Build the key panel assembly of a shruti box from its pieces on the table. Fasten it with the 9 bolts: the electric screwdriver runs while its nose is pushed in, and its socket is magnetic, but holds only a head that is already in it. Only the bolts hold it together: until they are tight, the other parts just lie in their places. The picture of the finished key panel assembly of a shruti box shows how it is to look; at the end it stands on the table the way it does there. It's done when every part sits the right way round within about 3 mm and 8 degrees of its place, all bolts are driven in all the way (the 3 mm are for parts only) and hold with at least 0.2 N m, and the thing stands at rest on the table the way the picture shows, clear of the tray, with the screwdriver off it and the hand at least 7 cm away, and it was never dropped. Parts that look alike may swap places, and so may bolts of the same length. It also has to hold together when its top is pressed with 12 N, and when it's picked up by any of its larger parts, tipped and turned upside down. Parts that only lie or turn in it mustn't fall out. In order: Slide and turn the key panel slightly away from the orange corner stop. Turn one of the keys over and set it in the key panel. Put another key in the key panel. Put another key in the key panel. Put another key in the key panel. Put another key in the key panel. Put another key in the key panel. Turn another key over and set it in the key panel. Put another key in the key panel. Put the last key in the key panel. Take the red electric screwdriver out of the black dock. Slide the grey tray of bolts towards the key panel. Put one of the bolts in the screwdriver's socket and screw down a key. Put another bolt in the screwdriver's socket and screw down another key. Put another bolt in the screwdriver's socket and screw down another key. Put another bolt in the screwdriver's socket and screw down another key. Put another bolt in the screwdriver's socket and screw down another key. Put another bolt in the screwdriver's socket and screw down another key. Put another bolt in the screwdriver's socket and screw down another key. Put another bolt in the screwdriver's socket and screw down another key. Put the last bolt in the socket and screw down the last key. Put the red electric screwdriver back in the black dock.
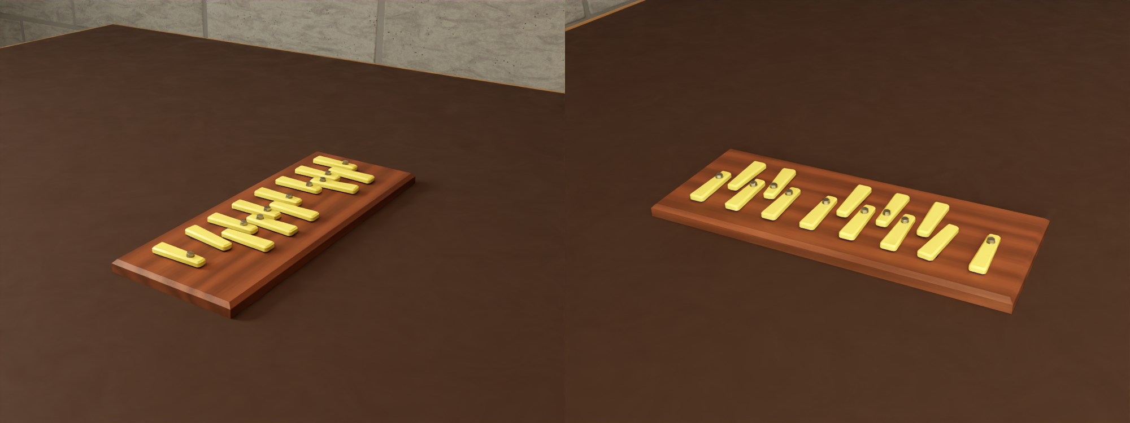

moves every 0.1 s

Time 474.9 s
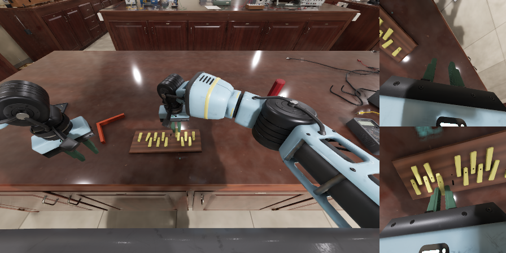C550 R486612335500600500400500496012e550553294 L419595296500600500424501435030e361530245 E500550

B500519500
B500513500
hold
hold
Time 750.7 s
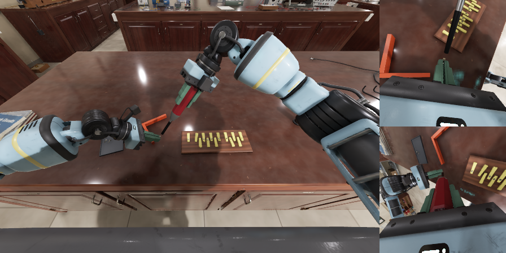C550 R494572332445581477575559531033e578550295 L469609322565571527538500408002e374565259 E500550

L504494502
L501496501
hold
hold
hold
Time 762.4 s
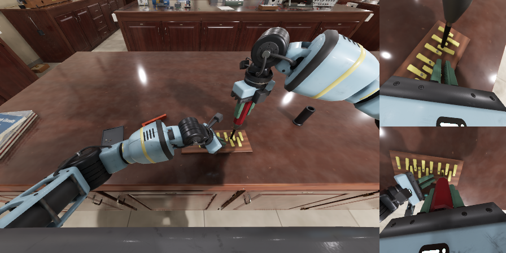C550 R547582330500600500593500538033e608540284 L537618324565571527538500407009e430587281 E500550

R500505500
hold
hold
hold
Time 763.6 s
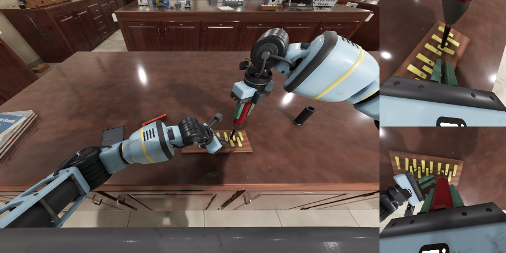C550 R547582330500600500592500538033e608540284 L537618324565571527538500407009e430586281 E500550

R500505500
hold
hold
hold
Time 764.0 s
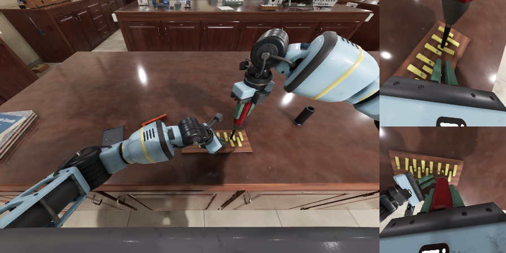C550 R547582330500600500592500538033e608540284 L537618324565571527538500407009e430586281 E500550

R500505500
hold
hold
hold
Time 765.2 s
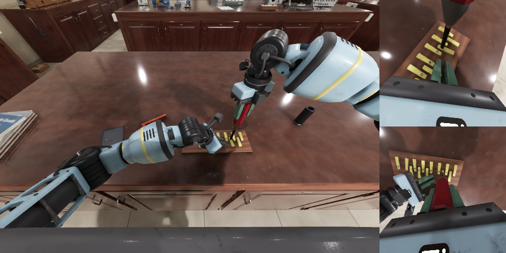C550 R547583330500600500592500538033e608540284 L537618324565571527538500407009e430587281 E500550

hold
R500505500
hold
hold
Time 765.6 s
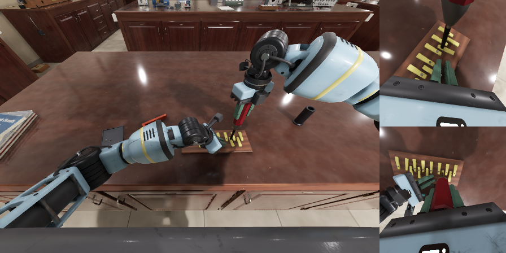C550 R547583330500600500592500538033e608540284 L537618324565571527538500407009e430587281 E500550

R500505500
hold
hold
R500505500
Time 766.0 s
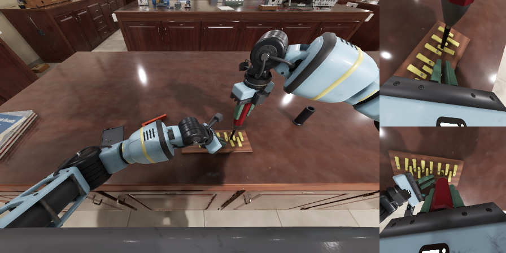C550 R547583330500600500592500538033e608541284 L537618324565571527538500407009e430587281 E500550

hold
hold
R500505500
hold
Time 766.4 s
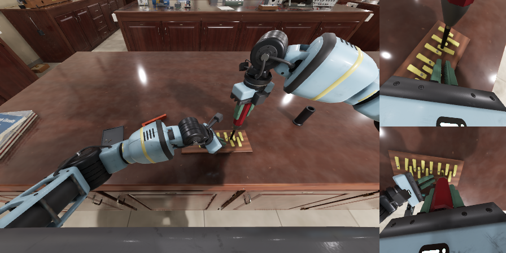C550 R547583330500600500592500538033e608541284 L537618324565571527538500407009e430586281 E500550

hold
R500505500
hold
hold
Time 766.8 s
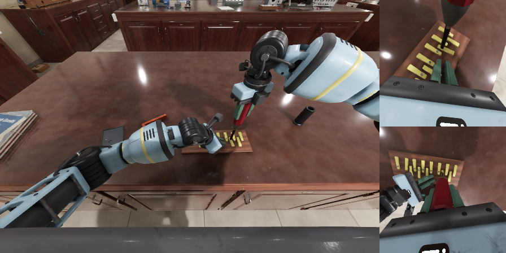C550 R547583330500600500592500538033e608541284 L537618324565571527538500407009e430587281 E500550

hold
hold
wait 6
Re496528501
hold
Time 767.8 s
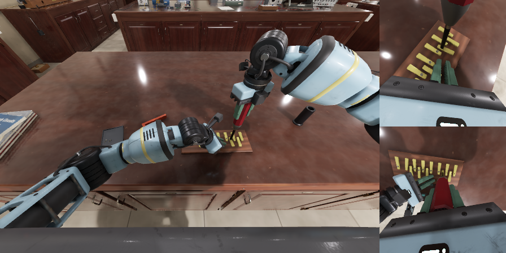C550 R547583329500600500592500538033e607544285 L537618323565571527538500407009e430586281 E500550

hold
hold
R500506500
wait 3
L500501500500500500491
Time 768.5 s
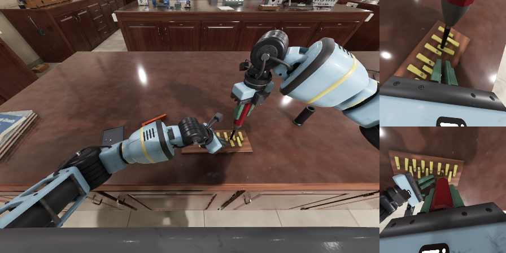C550 R547583330500600500592500538033e607547285 L537618324565571527538500407009e430586281 E500550

R500505500 L499503500
Re502497499 L498506500
R500503500 L498507501
R500502500e502493499 L499506501
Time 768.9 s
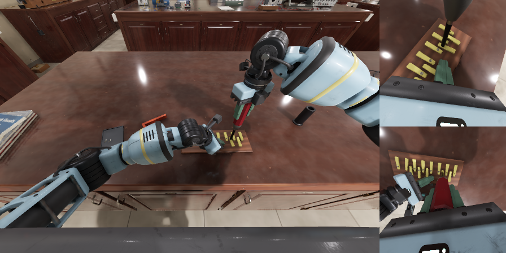C550 R547583330500600500592500538033e607545284 L537620323565571527538500407000e429587281 E500550

R500501500 L500504500
R500499500
R500498501
R500496501 L500504500500499501500
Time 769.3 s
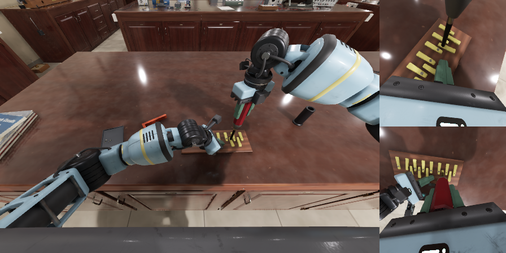C550 R547582330500600500592500538033e607544284 L537620324566570527538500407000e429588280 E500550

R500494500
R500490500e501489500
R500491500 L500499500
L500492500
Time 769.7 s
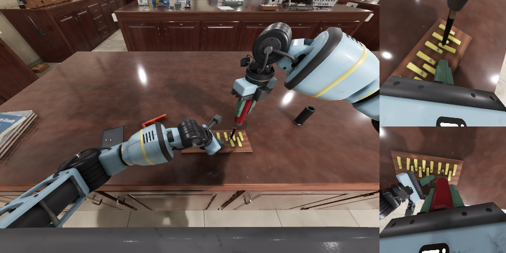C550 R547579329500600500592500538033e608541284 L536620323565571528539500408000e429587280 E500550

L491486501498499501500
R500498500 L477485501496498503514
R497495500500500501500 L462489502493496506511
R494489500500500502500 L453495502491494508500
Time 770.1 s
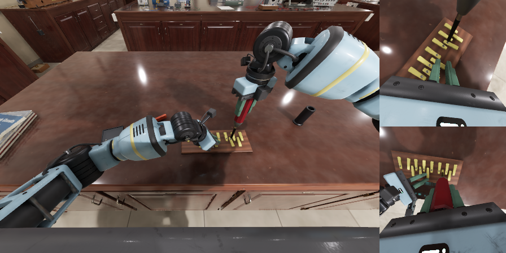C550 R547578330499600500592501538033e607541284 L527614324561575525542497409011e423584282 E500550

R484487500498500505500 L448498503491493508500
R471490501496500509500 L446499504491493508500
R458493502495500512500 L445500504491492509500
R449495503494500515500 L445500504491492509500
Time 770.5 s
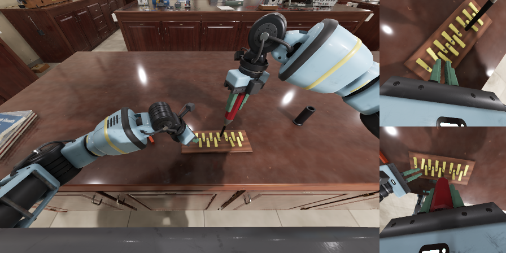C550 R535574330487599494592514538033e601541288 L504614325548585521553491416011e409579280 E500550

R445495503494500517500 L445499504491492509500e472484495
R444496502493500518500 L445499504491492510500
R447496502493500517500 L445499503492492510500
R452497502494500515500 L445499503492492509500
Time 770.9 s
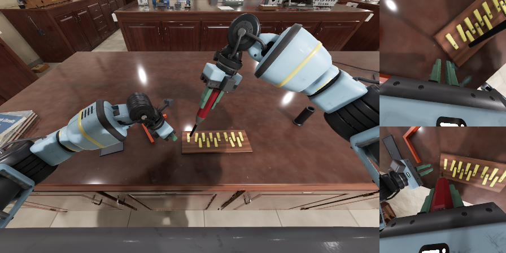C550 R512573331463592484585540535033e589545293 L480614327534593515564489424011e398573277 E500550

R459496502495500513500 L445499504493491509500
R466496502496500511500 L445499504493491510500
R474496502497500509500 L445499504493491511500
R481497501498500507500 L446499504494491510500
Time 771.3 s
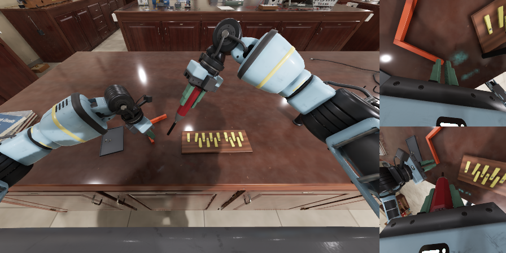C550 R497572332449583479577556532033e580549295 L456613328519598508575491435011e389568273 E500550

R489498500499500504500 L448500503495492510500
L449500502495492509500
R499499500500500501500 L452502502496493508500
L455504502497495507500
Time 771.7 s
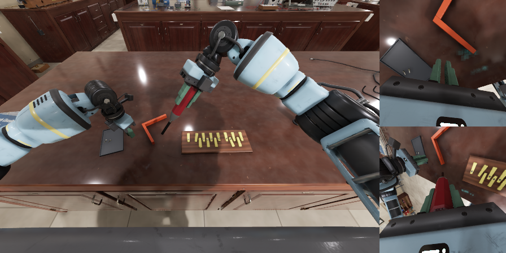C550 R494572332446581478575559531033e578550295 L434613329505600502583497444011e382564269 E500550

L461506502498496505500
L466507502499497503500
R501499499 L471508502499499502500
L475509502
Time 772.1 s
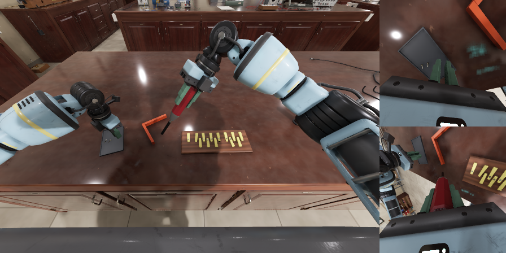C550 R494572332446581478575559531033e578550295 L419616330500600500585500448011e378563265 E500550

L480508502
L483506501
L486505501
L490504500
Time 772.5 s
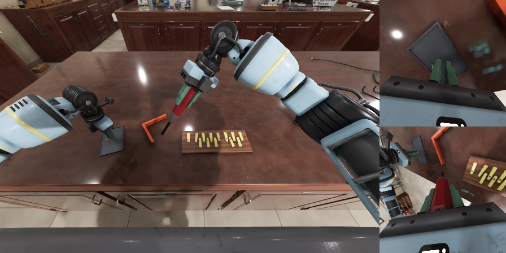C550 R494572332446581478575559531033e579550295 L411619331500600500585500448011e376563263 E500550

L494502500
L498501500
hold
hold
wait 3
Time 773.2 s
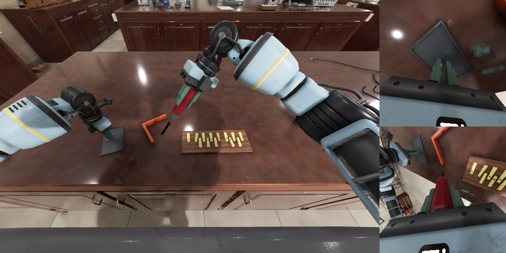C550 R494572332446581478575559531033e578550295 L410620331500600500585500448011e375563262 E500550

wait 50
L500501500
L500504501
L500506502
L500506501
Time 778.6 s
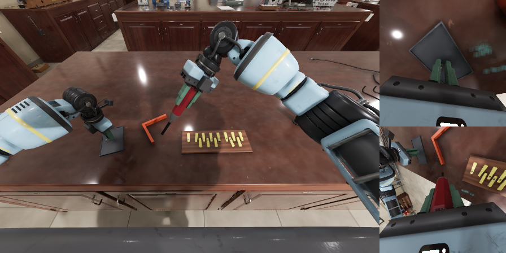C550 R494572332446581478575559531033e578550295 L410621331500600500585500448011e376564262 E500550

L500505500
L500504500
L500504500
L500504500
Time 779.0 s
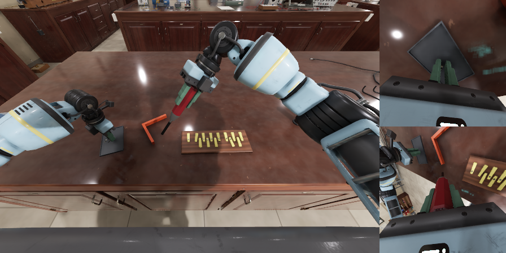C550 R494572332446581478575559531033e578550295 L410623331500600500585500448011e376564262 E500550

L500504500
L500503500
L500503500
L500500500
hold
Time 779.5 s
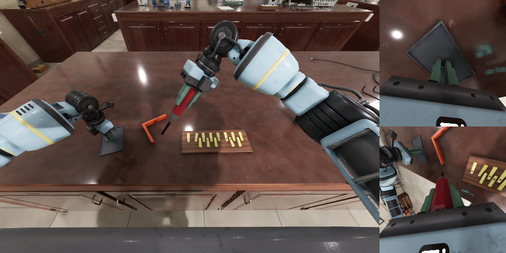C550 R494572332446581478575559531033e578550295 L410624331500600500585500448011e376565262 E500550

hold
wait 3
L500500500500499500497
hold
hold
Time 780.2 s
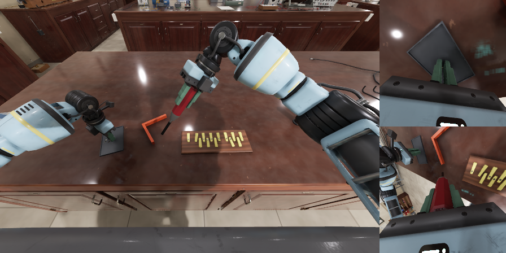C550 R494572332446581478575559531033e578550295 L410624331500600500586500449007e376565262 E500550

L500500499500500500497
hold
L500500500
hold
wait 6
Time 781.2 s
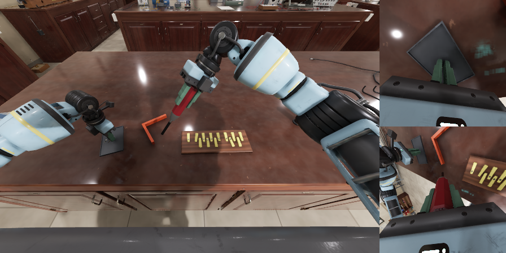C550 R494572332446581478575559531033e578550295 L410624331500600500586500449006e376565262 E500550

L502499498
L504499497
L505500497
L504500498
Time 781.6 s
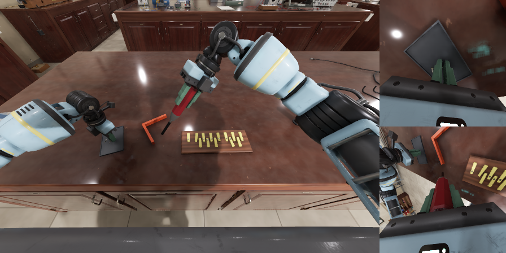C550 R494572332446581478575559531033e578550295 L411624331500600500586500449006e376565262 E500550

L503500499
L501500500500500500505
hold
hold
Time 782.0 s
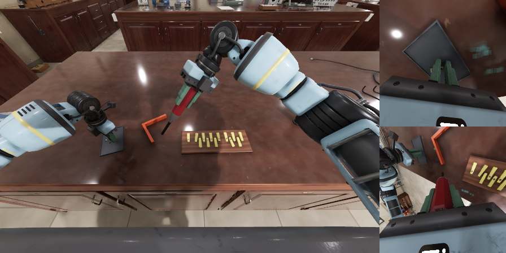C550 R494572332446581478575559531033e578550295 L412624330500600500586500449011e376565262 E500550

hold
L500498500
L500494499
L498490497
L496491493
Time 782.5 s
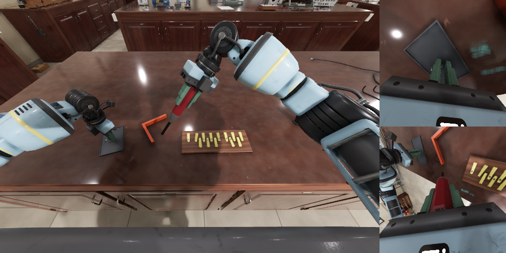C550 R494572332446581478575559531033e578550295 L412622330500600500586500449011e376564262 E500550

L494495491500500500503
L494498491
L496499493
L498499496500500500497
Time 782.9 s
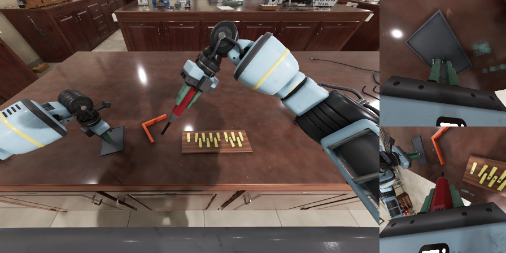C550 R494572332446581478575559531033e579550295 L409620326500600500586500448014e373563259 E500550

hold
hold
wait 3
L500500500500500500503
hold
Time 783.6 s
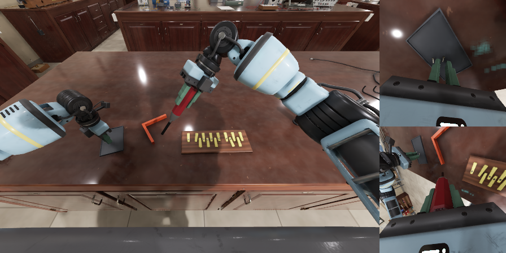C550 R494572332446581478575559531033e578550295 L409620326500600500586500449014e373563258 E500550

L500500500500500500497
hold
hold
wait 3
L500500499500500500503
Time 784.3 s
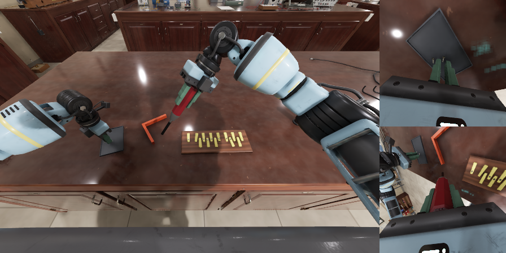C550 R494572332446581478575559531033e578550295 L409620326500600500586500449011e373563259 E500550

hold
L500500500500500500497
hold
hold
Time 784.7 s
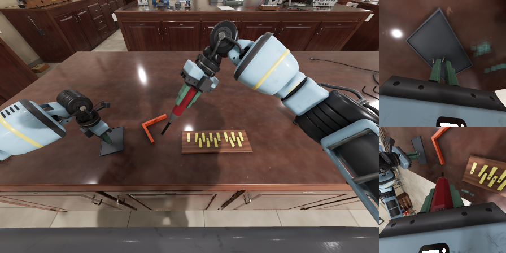C550 R494572332446581478575559531033e578550295 L409620326500600500586500449012e373563258 E500550

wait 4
L500500500500500500503
hold
L500500499500500500497
hold
